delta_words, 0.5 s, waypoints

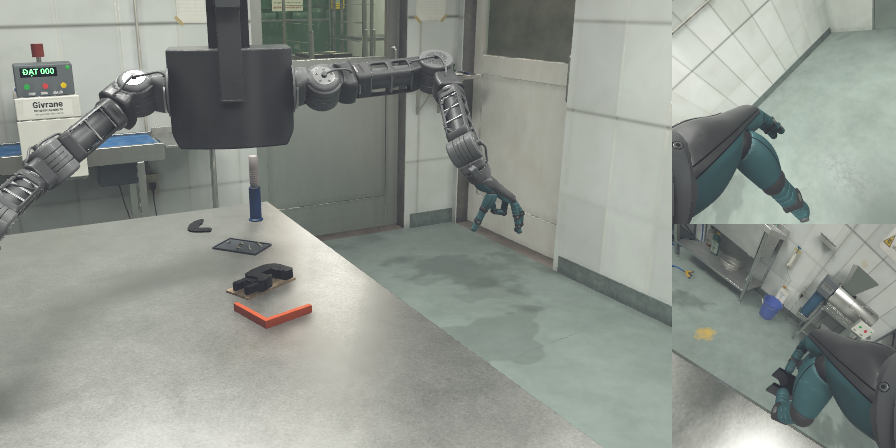R -755 581 1231, -4 100 0, -90 -3 -44, 13, tips 16 27 107, 18 66 107, 7 45 62, -10 44 55. L 404 561 1733, -8 100 -2, -99 -8 -14, 96, tips 15 12 123, 23 -105 124, 6 -107 125, -10 -41 66. Base. Camera 700, 0 30 95, 100 1 0

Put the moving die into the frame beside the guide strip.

R right 92 down 14 away 61 tipaway 5 ccw 20 tipleft 5 close 13t502509496i502491496m500500500r500500500 L away 1 tipright 1t500500500i500500500m500501500r500500500
